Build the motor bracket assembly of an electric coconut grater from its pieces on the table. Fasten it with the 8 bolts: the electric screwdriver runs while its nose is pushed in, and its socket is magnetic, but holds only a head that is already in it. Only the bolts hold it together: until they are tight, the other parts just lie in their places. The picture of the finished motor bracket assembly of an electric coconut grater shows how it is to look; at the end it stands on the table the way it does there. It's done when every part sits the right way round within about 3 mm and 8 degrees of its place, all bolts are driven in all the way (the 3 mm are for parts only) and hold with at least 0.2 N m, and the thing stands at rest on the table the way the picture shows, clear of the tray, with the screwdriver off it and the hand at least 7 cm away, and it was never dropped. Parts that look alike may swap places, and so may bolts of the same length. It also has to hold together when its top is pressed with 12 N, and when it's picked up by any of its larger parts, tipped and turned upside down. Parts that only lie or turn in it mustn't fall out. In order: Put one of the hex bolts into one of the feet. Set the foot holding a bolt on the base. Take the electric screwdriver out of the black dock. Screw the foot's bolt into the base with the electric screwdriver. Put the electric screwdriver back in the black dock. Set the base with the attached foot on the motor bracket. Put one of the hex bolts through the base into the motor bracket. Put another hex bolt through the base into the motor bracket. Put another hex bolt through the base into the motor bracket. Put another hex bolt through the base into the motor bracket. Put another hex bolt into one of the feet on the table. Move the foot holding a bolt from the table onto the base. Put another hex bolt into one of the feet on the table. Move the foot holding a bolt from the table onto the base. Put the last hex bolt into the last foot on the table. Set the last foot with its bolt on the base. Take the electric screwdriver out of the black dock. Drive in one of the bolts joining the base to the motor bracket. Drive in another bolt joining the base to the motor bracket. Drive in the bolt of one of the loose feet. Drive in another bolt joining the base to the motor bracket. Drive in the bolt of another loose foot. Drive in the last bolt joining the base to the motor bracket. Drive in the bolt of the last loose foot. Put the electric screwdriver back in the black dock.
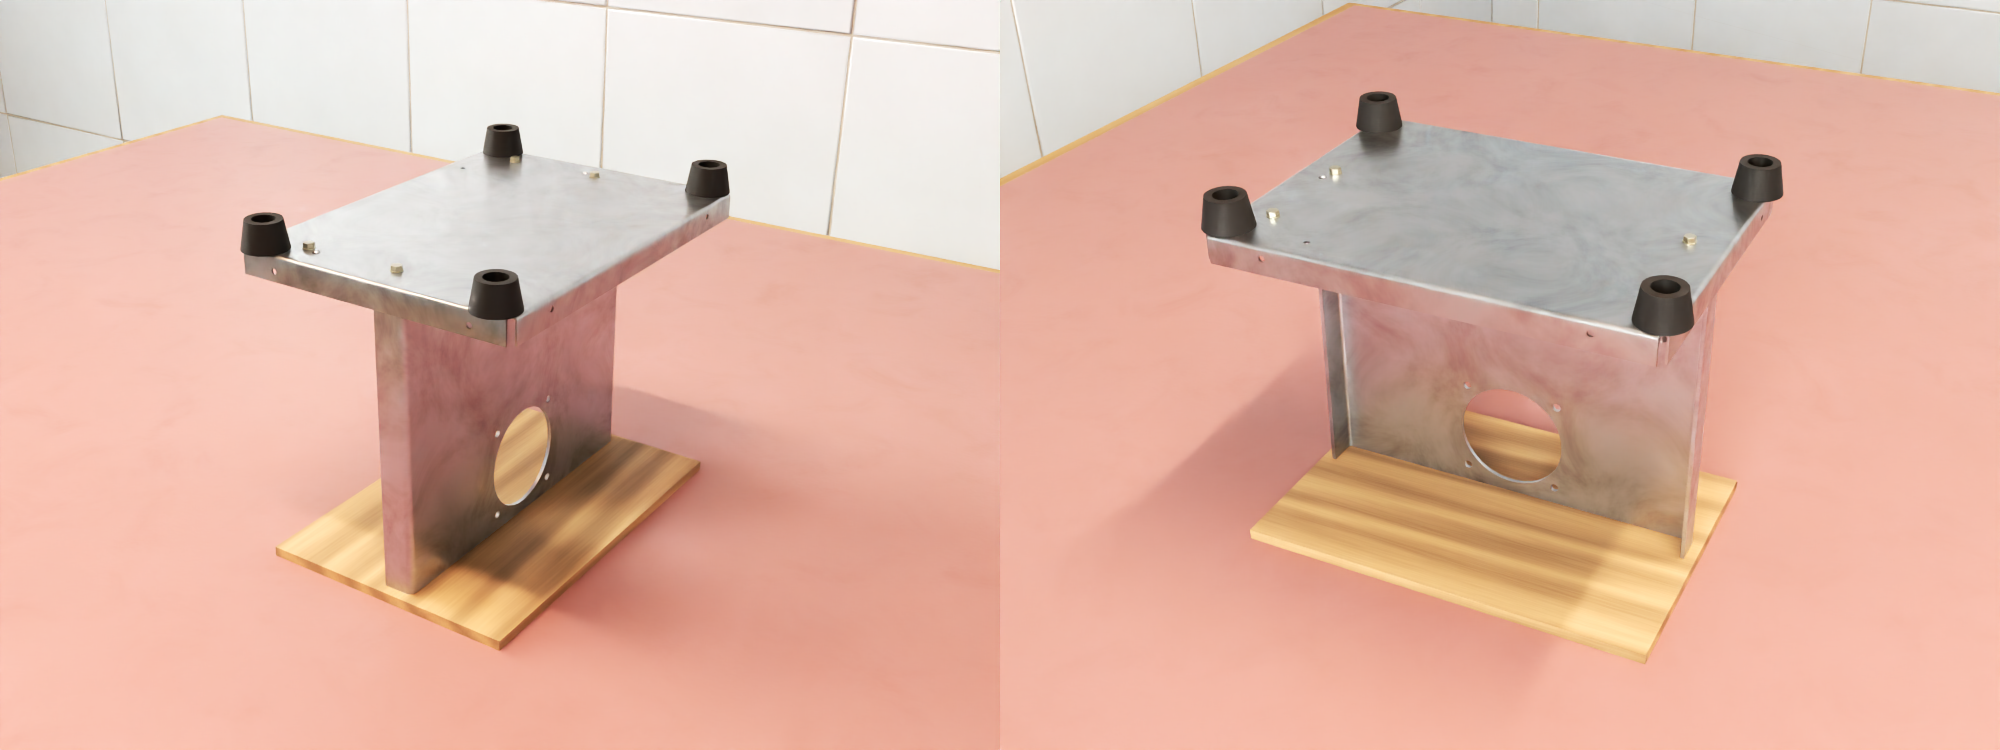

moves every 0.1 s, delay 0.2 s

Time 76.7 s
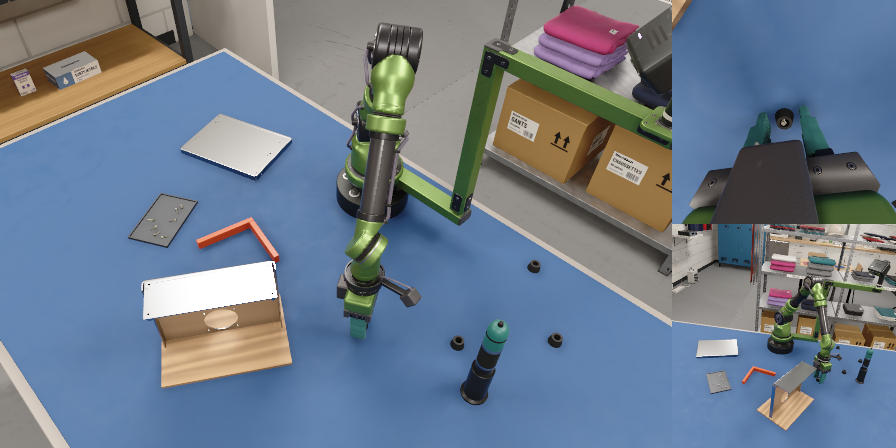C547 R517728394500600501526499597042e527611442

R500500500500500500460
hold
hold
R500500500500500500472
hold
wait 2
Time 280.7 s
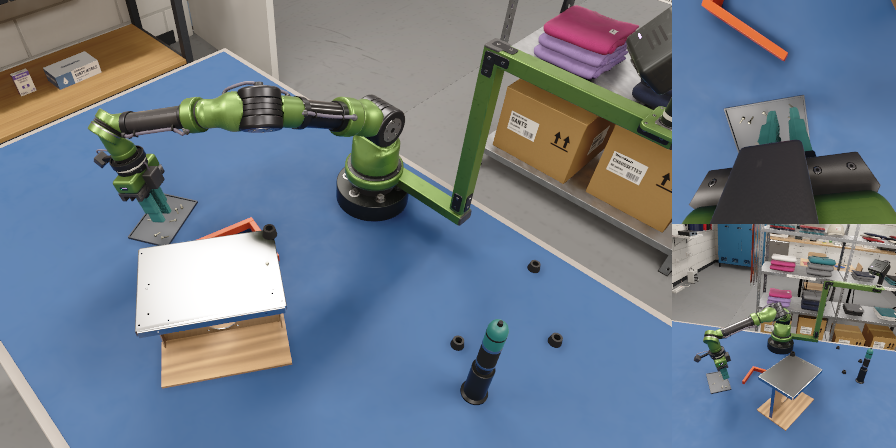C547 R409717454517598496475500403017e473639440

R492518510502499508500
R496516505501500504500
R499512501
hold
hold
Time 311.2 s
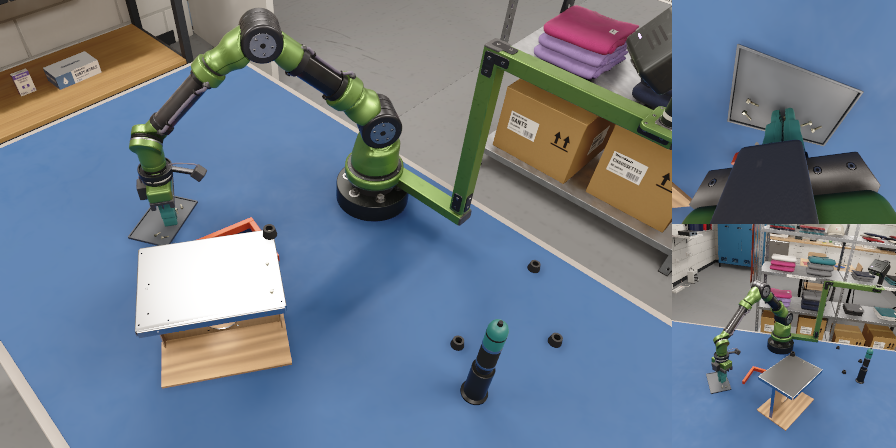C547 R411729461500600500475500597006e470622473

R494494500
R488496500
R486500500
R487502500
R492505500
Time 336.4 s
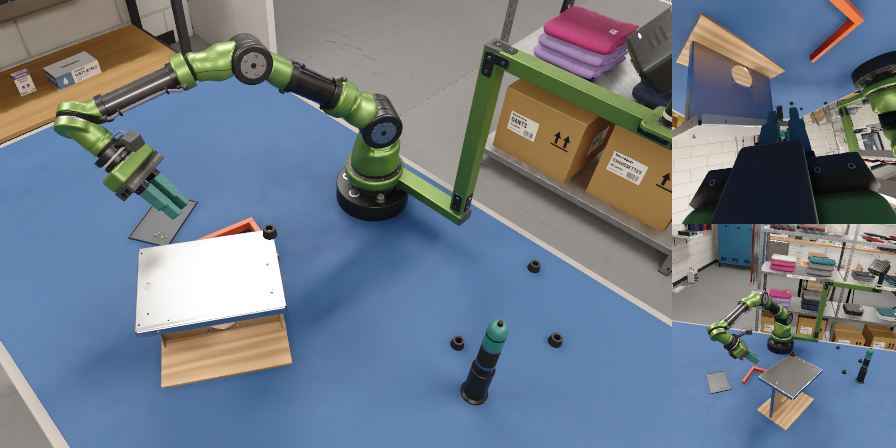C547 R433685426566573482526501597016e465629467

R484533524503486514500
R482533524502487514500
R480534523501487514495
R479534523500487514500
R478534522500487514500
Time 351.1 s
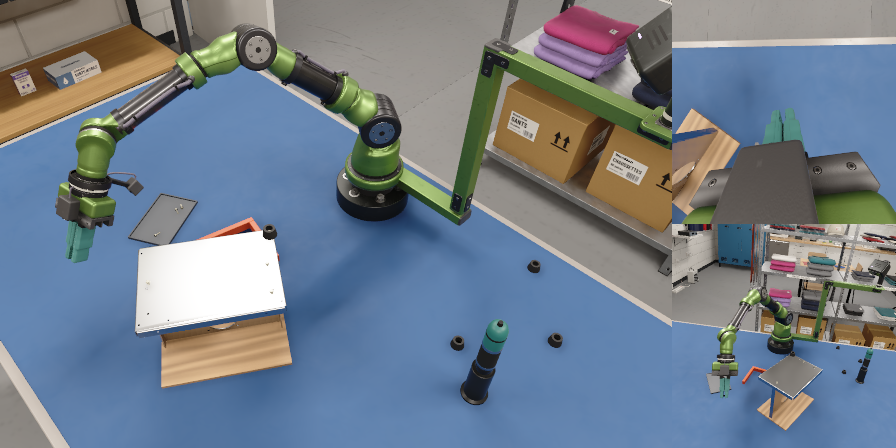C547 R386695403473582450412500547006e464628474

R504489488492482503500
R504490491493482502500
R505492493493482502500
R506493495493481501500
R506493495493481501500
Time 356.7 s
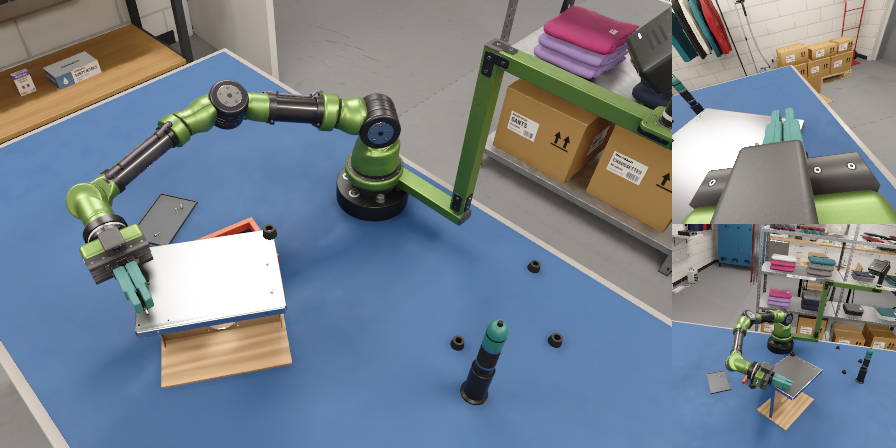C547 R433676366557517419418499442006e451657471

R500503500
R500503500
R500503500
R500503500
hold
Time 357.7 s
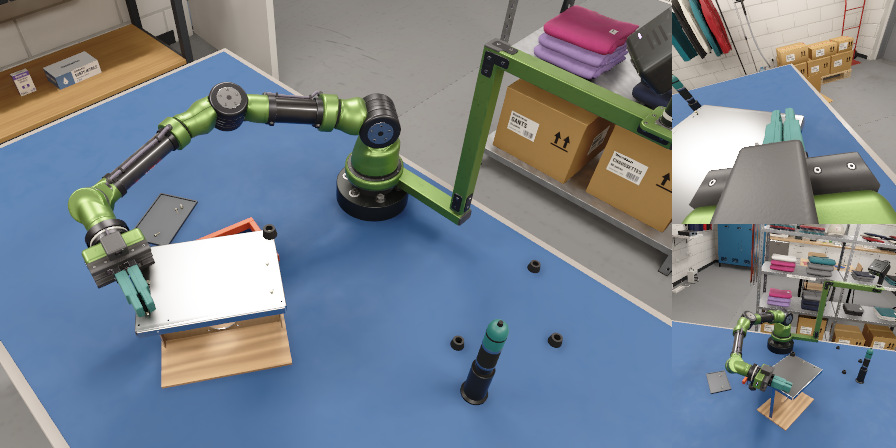C547 R433678366557517419418499442006e451658471

hold
hold
hold
hold
hold
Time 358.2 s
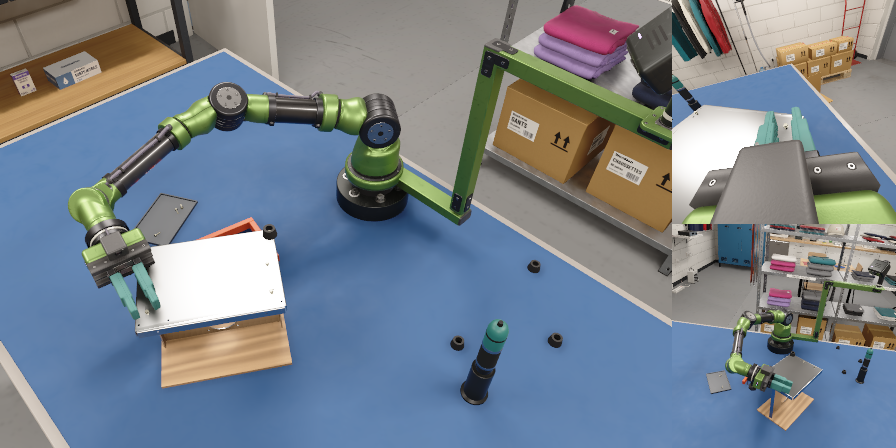C547 R433678366557517419418499442022e451658471

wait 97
R499498500
R497493501
R493488502500501500500
R489484504502504501500
R487485506503509502500
R485490509505514503500
R485495510506516503500
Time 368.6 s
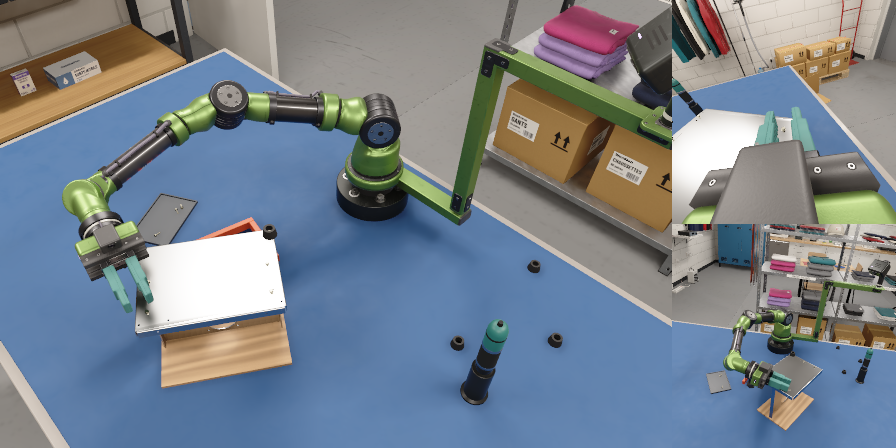C547 R429672367553519417416500446022e452653473

R485497511507517503500
R486497511507518502503e513469522
R486498512507518502500
R486498512507518502500
R486499513508518501497
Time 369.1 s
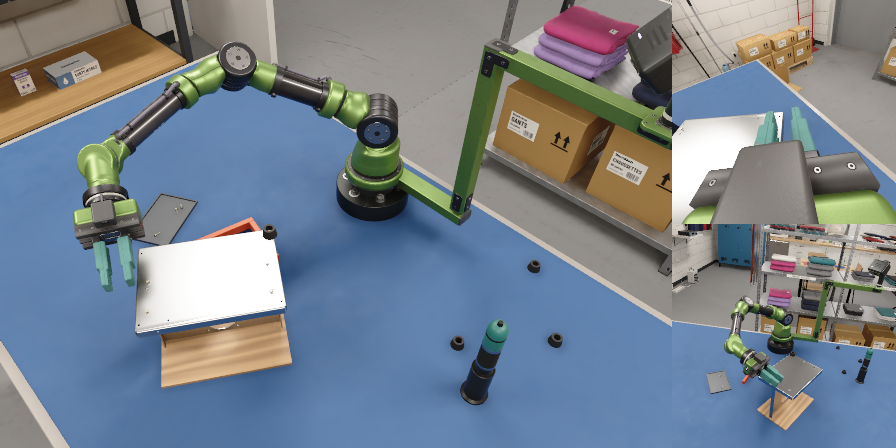C547 R421670373522532408403500477024e457638485

R487498513508518500495
R487499512507518500500
R487499512507518500500
R489499512508518499500
R490499512508518499500
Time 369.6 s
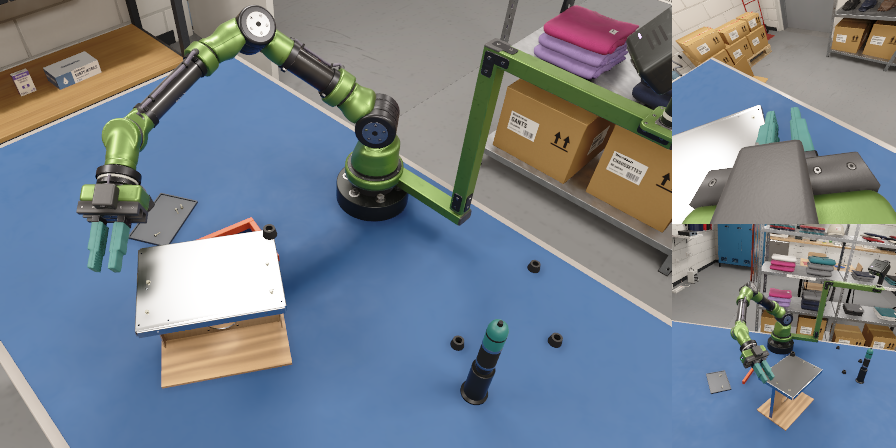C547 R414669380491545411401500510020e467624489

R491500512507517498500
R491500513507517498500
R492499513507518498500
R492499512507518497503
R492499512506518496500
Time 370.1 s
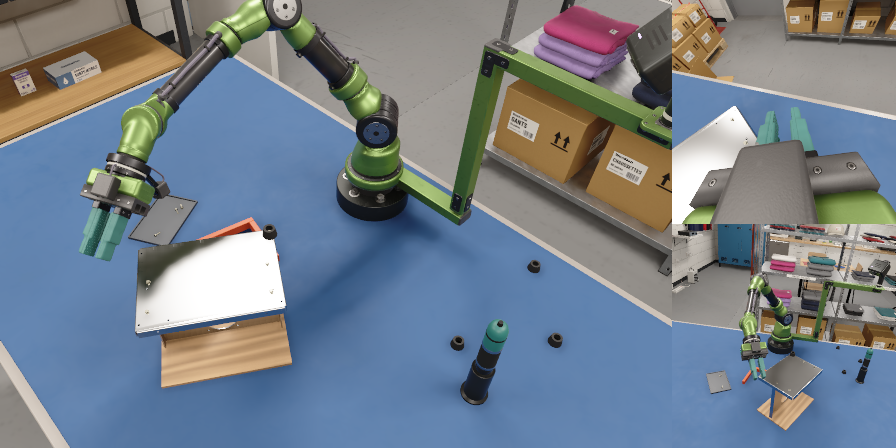C547 R409669386465557425409500542020e481611481

R493499513506518496500
R494500514506519496500
R494500513505519495495
R495499513505519495500
R496500513505518495500
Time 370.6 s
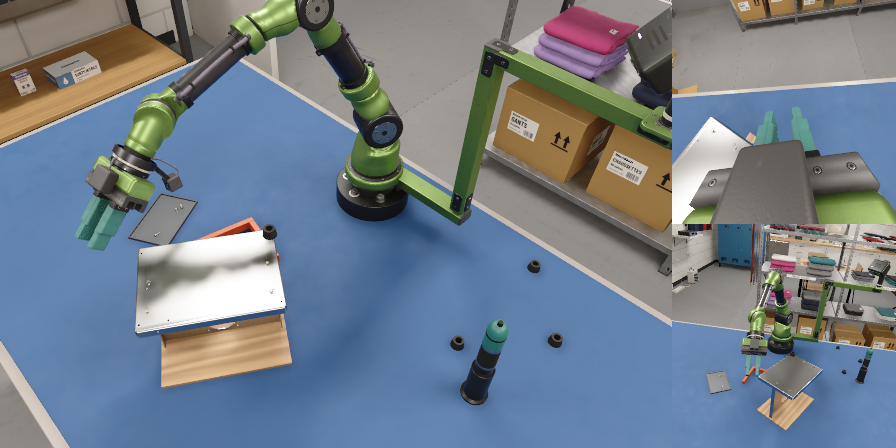C547 R405669392450566444426500567023e494606468

R497500513504518495500
R497501513503519494500
R498500511503519494500
R498501511503519494500
R499501511503518494500
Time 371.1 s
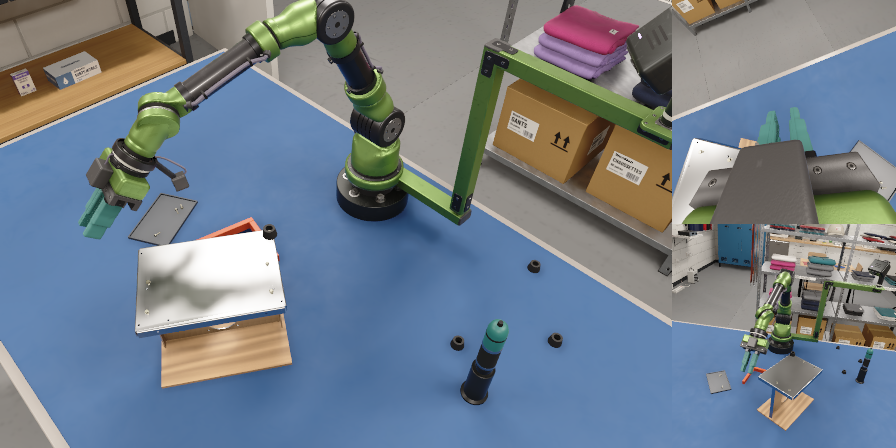C547 R403669399442575468452500588018e500607458

R500501511502518493503
R501502510502518493500
R501502510501519494500
R502503510501519494500
R502503510500518493495
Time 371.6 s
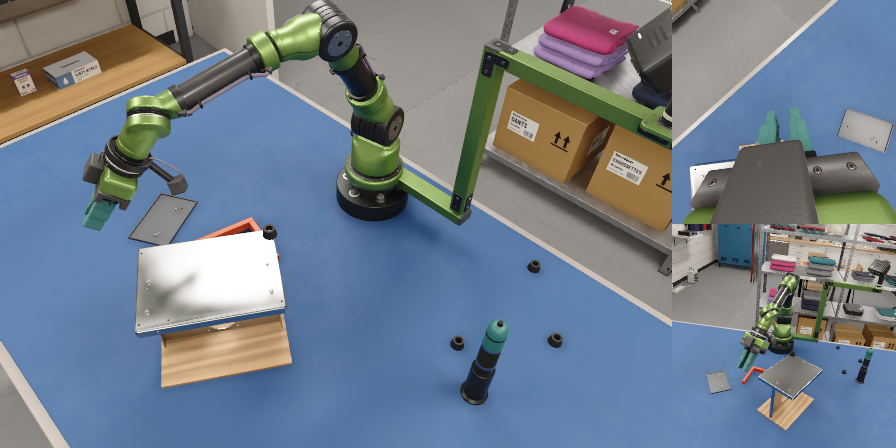C547 R403669405444583491484500599018e500610451

R502504510500518493500
R502505511500518494500
R502506511499518494505
R502506511498518494500
R502507511498519495500
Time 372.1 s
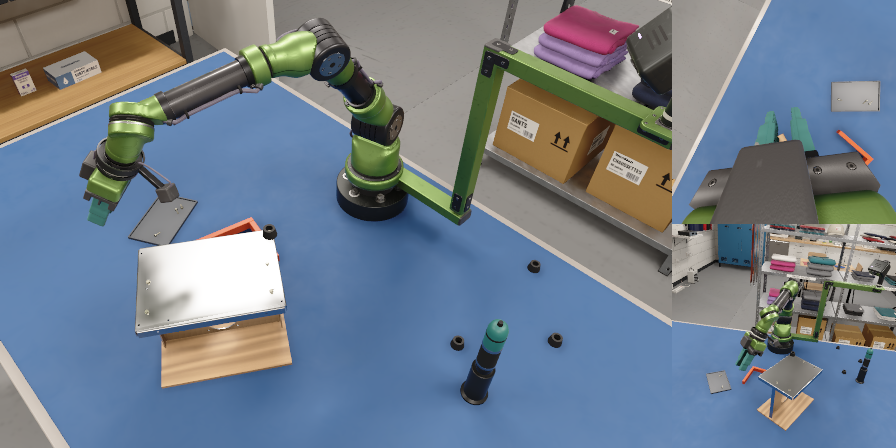C547 R404671410454589508518500598017e496615445

R502508511498519495500
R502509511498518495500
R502509511498518495500
R502510511497518495500
R502510511497518496500
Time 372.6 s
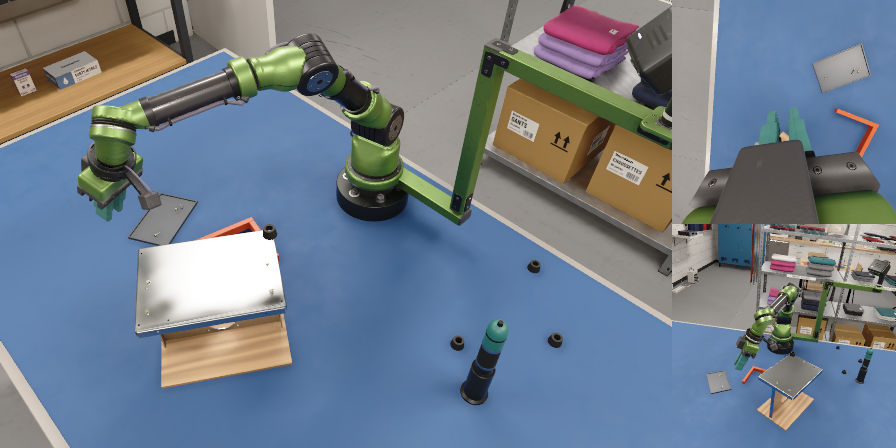C547 R405675416468593518550500587016e492620442

R502512512497519496500
R502512512496519496500
R501513512496519497500
R501514512496518497500
R501515513496518497500
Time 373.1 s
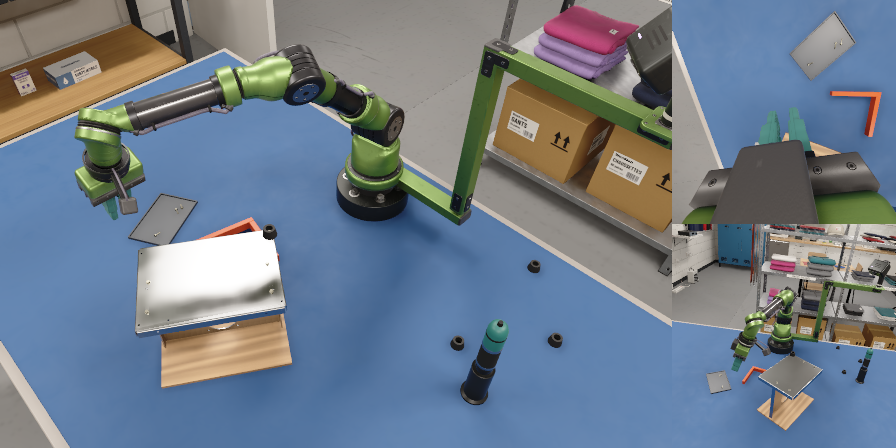C547 R406681422482596521577500564016e487623442

R501516513496519498500
R501517513496519498500
R501518514496519499500
R501519514496519499500
R501519514496519499500
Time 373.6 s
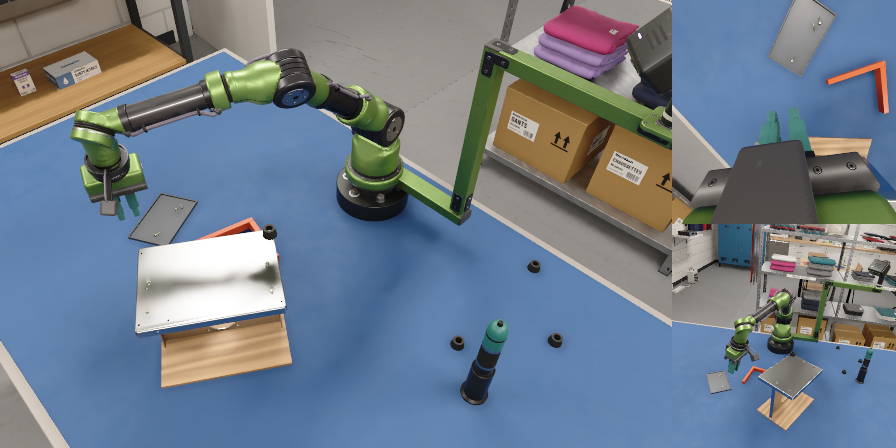C547 R407690429494598518594500534016e484625443

R500520514496518499500
R500522514496518500500
R500522515496519500500
R500522516496519500500
R499521516497519501500
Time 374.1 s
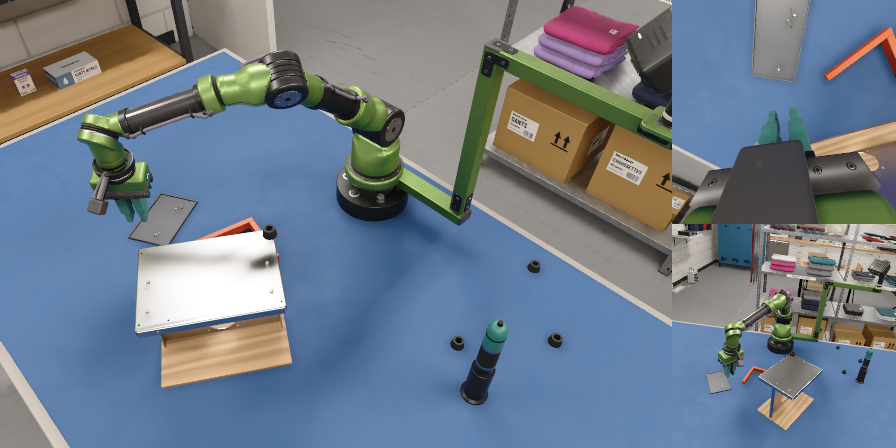C547 R407701437500599512600500500016e481626444

R499521515497519501500
R500521514496519501500
R500522515496519501500
R499522515497518502500
R498523514497517502500
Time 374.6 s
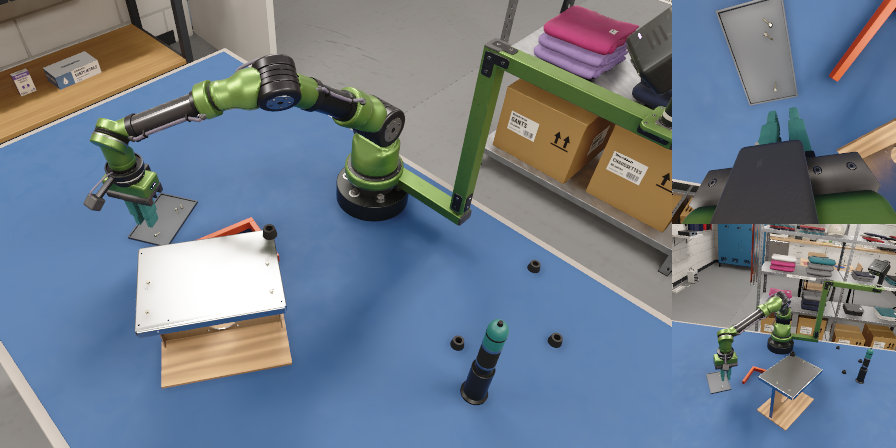C547 R407712445502600504594500465016e478628445

R499523510498513502500
R499521507499509501500
R500518504
R500513502
R500506500
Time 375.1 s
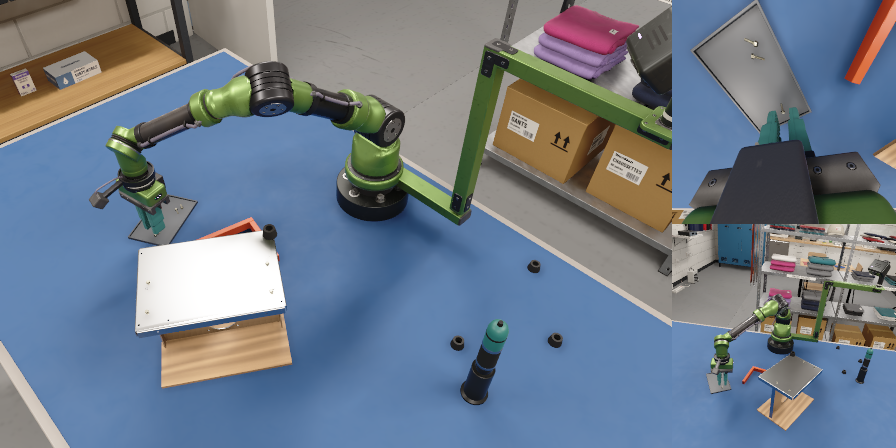C547 R406725451500600500582500443016e475632444

hold
hold
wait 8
R500502500
R500504500
R500505500
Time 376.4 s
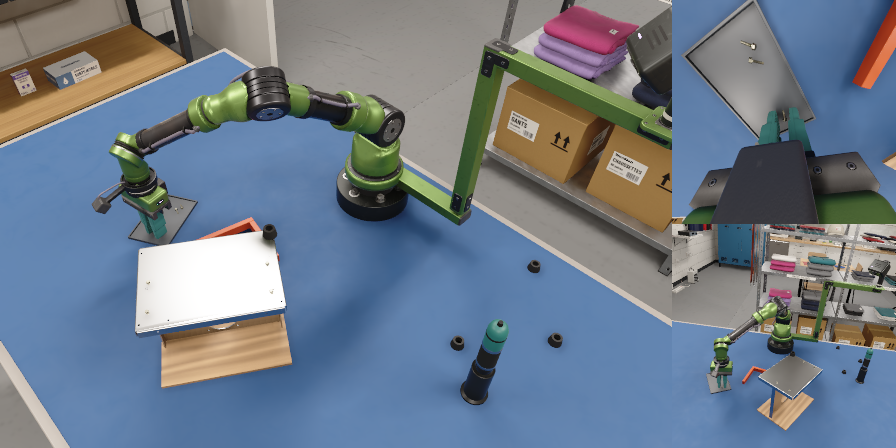C547 R406727451500600500583500444016e474633444

R500505500499501500484
hold
hold
hold
hold
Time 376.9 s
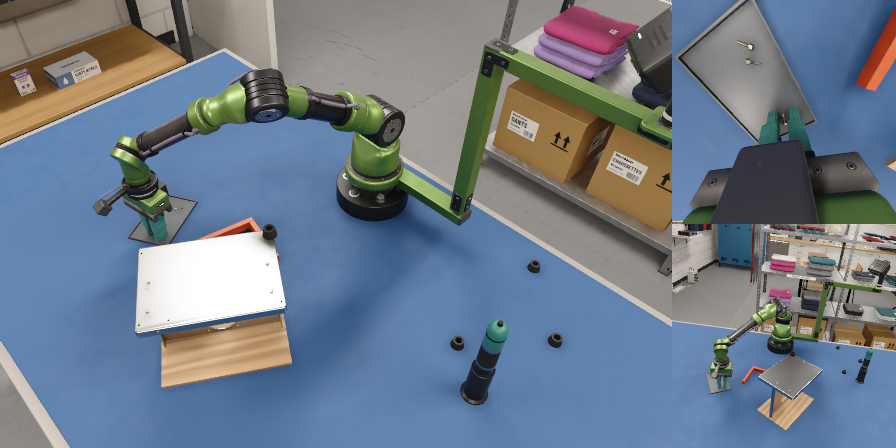C547 R406729451500600500582500443016e474634444

hold
hold
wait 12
R500497500
R500494502
R500494506
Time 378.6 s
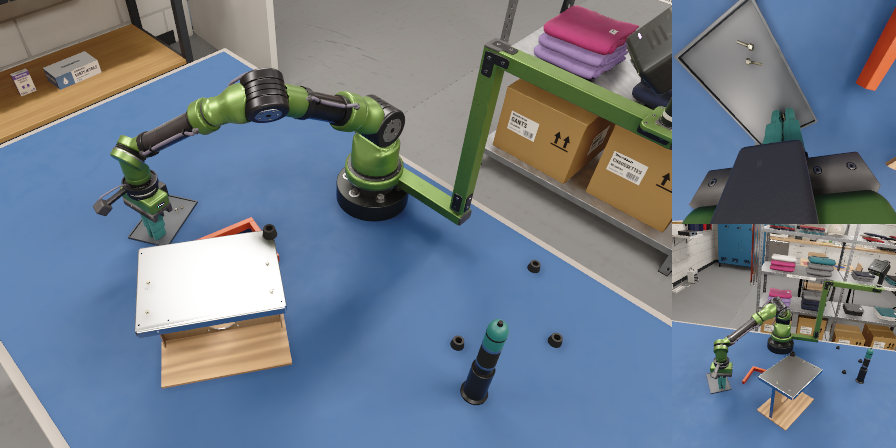C547 R406728451500600500582500443006e474633444

R500498511
R500502511
R500505507500499500514
R500505502500499500509
R500503500
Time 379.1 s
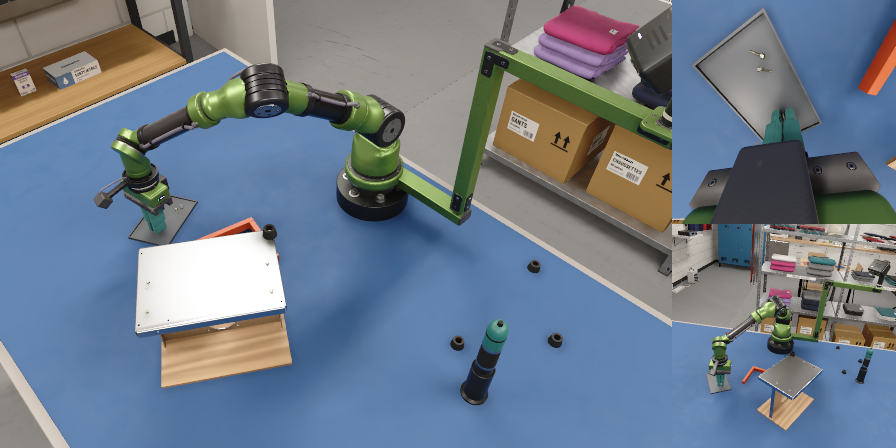C547 R406728455500600499582500443006e473632446

hold
hold
hold
hold
hold
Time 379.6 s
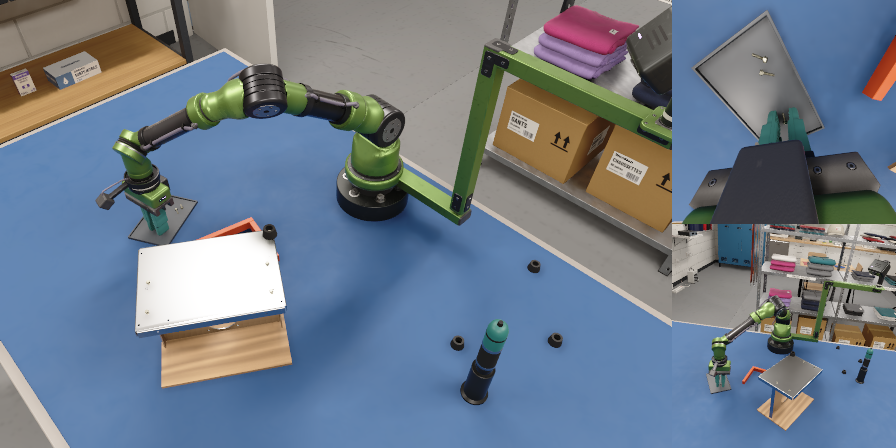C547 R406728455500600499583500444015e473633446

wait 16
R499500498
R497500496
R496501494501499501500
R496501494
R496500494500499500500
R496500495500499500485
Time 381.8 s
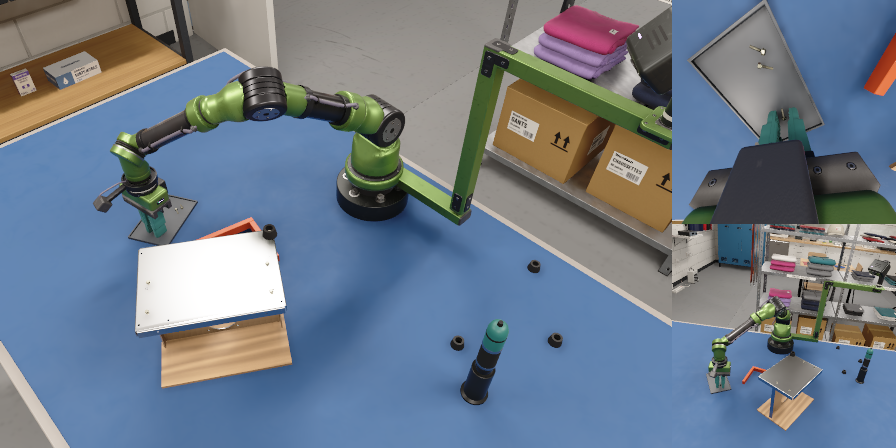C547 R404729452499600500583501444015e473634445

R498500498500499500500
hold
R500500500
hold
hold
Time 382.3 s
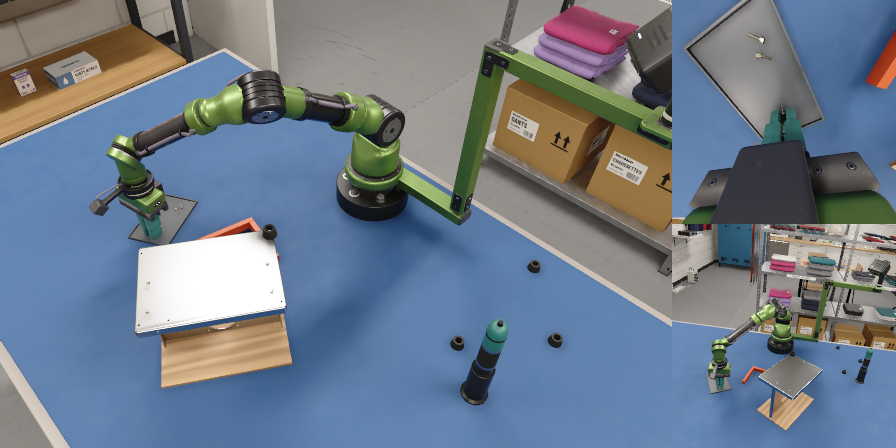C547 R404729451499600500584500445006e472635445

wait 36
R501495500
R503488500500499500500
R509483498499496501500
R518481495498493501500
R529480490497489502500
R538480487495486502500
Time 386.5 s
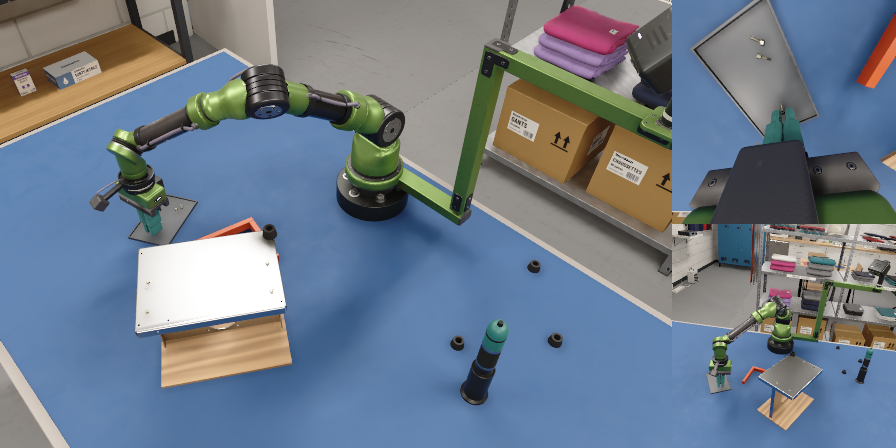C547 R408722451498600499587501450006e477628446

R544480485494483502500
R547480484494482501500
R548479484494482501500
R548479486494482501500
R548479486494482500500
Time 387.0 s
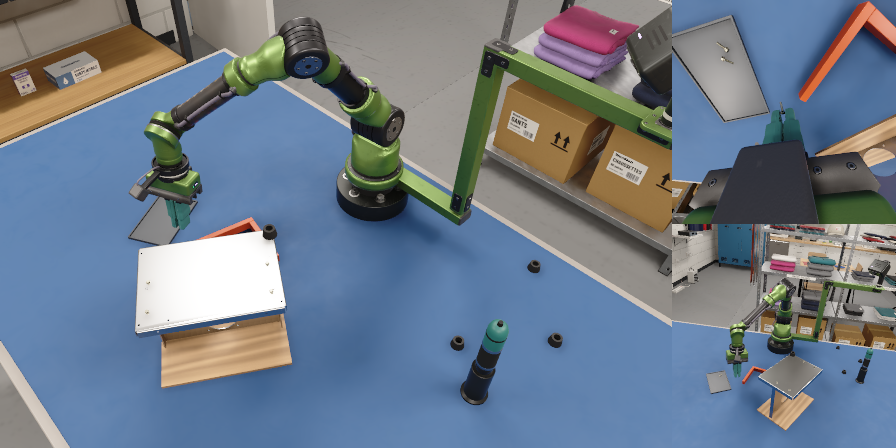C547 R428712444496599489597501474006e497610454

R547479486494482499500
R547480486493482499500
R548481486493482499500
R550483486494481499500
R551484485495481498500
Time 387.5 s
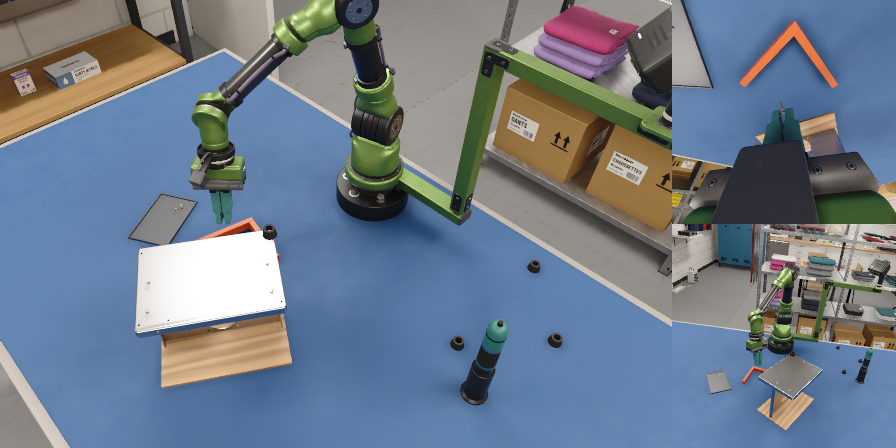C547 R456700436502597475599501510006e514599473

R552484485496481498500
R553483485496482498500
R553485485496482498500
R553488485496481497500
R554489486497481497500
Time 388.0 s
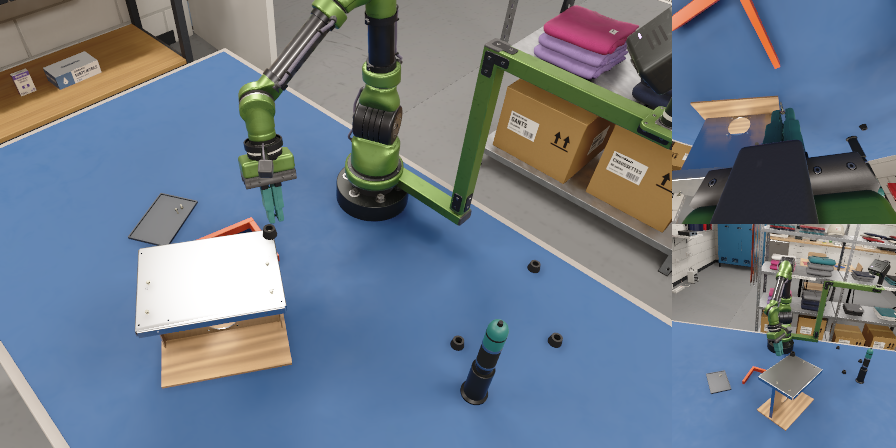C547 R484692429513594470590501543006e524598492

R554489487497481497500
R554490487497481497500
R554492487497481497500
R554496486497482496500
R554499485496483495500
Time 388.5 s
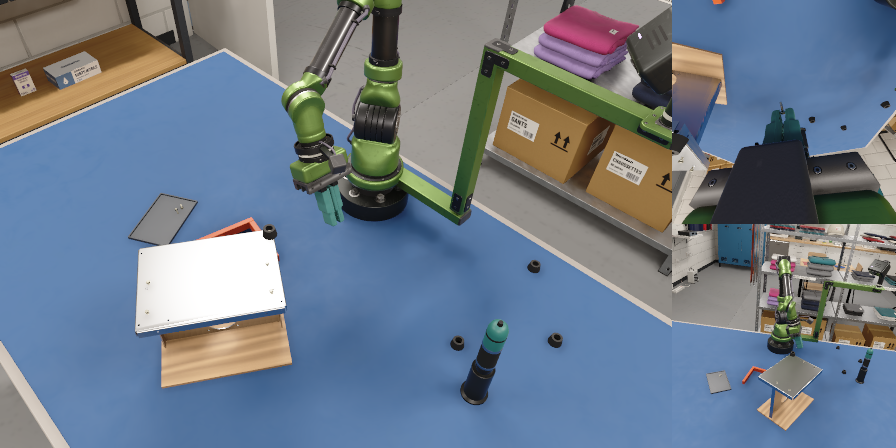C547 R512687422528592472570501572006e526599501

R554502484496483494500
R554504483495484492500
R553507483495485490500
R552509482494486489500
R551512480494487487500
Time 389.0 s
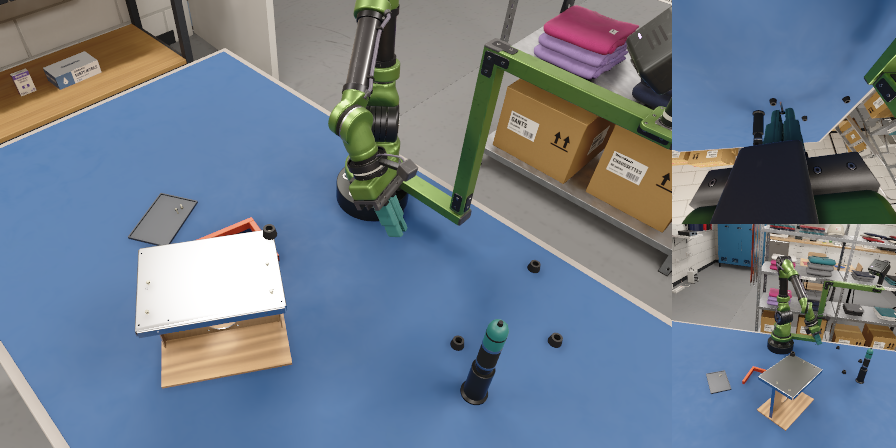C547 R541689414546586477545500589006e524598493

R550514479495488486500
R549516479495489485500
R548518479495490484500
R547519478495490483500
R547519478496491483500
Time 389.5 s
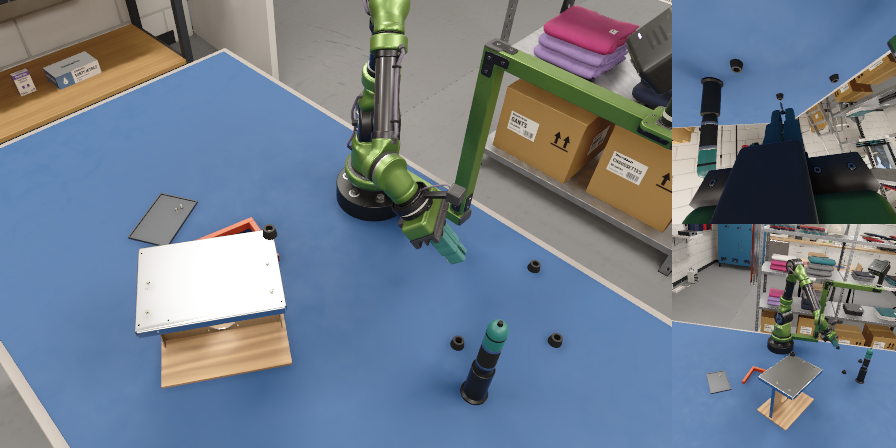C547 R565695406568571483525499597006e527600467

R546519478497491483500
R545520479498491483500
R544520479498491483500
R543520480499491483500
R540519481499492485500
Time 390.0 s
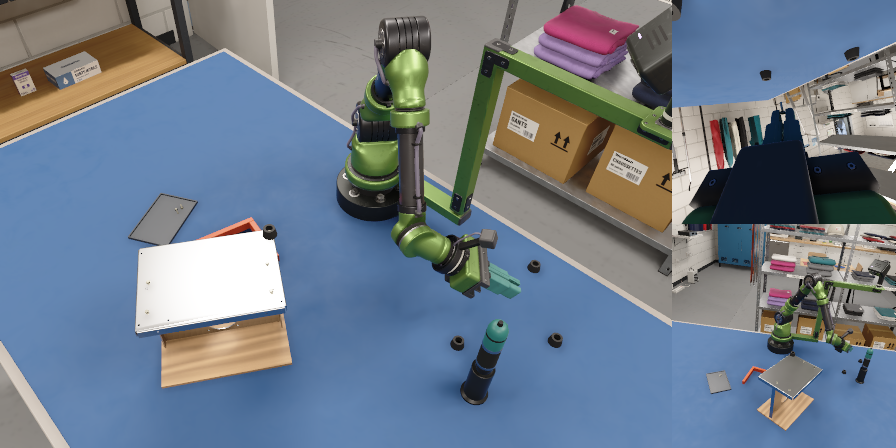C547 R593707395590544496505499600006e531615436

R535518483500493486500
R526517486500495490500
R515517490500497494500
R506516494500499497500
R502513498
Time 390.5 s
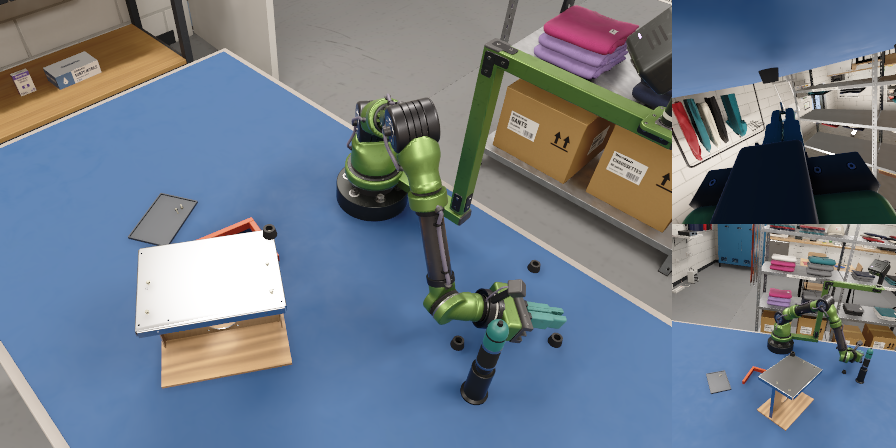C547 R609715388597525507493500600006e534635419

R500507499
hold
hold
hold
hold
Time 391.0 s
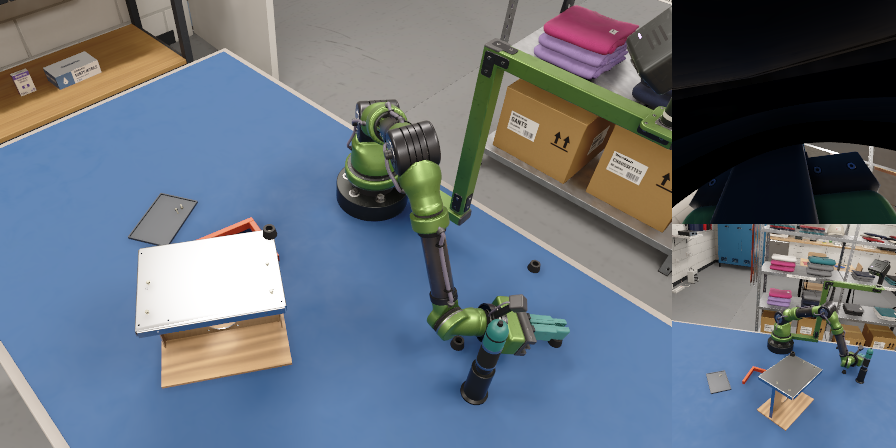C547 R609719387597523508492500600006e534639417

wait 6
R501502500
R501504501
R501506501
R500506500
hold
hold
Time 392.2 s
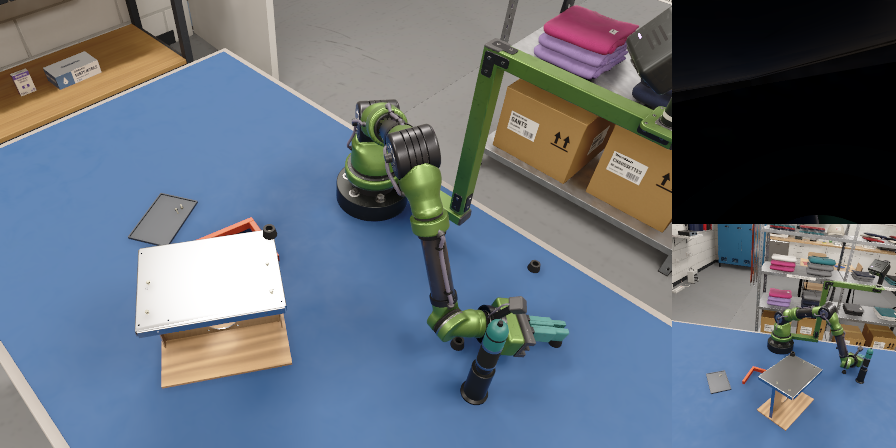C547 R610721387597523508492499600006e534640416

hold
hold
Re496502499
R500500500500500500516
hold
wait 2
